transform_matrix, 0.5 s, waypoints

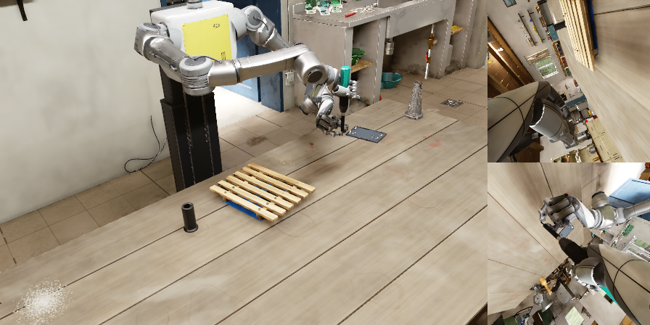R 745 195 326, 66 70 -27, -72 49 -49, 0, tips 25 83 120, 25 78 91, 6 49 78, -12 46 77. L 690 164 176, 96 4 -28, -5 100 -4, 4, tips 17 -36 122, 19 -66 124, 7 -47 80, -11 -43 71. Base. Camera 1603 -912 876, -71 50 -50, 61 79 -7
right matrix: 0.206 -0.723 0.659 0.745 -0.518 0.491 0.700 0.195 -0.830 -0.486 -0.273 0.326; gripper: 0.000; thumb: 0.025 0.083 0.120; index: 0.025 0.078 0.091; middle: 0.006 0.049 0.078; ring: -0.012 0.046 0.077
left matrix: -0.274 -0.049 0.961 0.690 -0.048 0.998 0.037 0.164 -0.961 -0.036 -0.276 0.176; gripper: 0.004; thumb: 0.017 -0.036 0.122; index: 0.019 -0.066 0.124; middle: 0.007 -0.047 0.080; ring: -0.011 -0.043 0.071
base: 0.000 0.000 0.000

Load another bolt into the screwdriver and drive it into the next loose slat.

right matrix: 0.194 -0.711 0.676 0.759 -0.523 0.508 0.685 0.178 -0.830 -0.486 -0.273 0.330; thumb: 0.028 0.096 0.109; index: 0.025 0.075 0.090; middle: 0.006 0.049 0.074; ring: -0.012 0.047 0.073
left matrix: -0.319 -0.154 0.935 0.650 -0.151 0.982 0.111 0.183 -0.936 -0.105 -0.337 0.179; gripper: 0.000; thumb: 0.018 -0.043 0.120; index: 0.019 -0.058 0.121; middle: 0.007 -0.047 0.077; ring: -0.011 -0.043 0.069
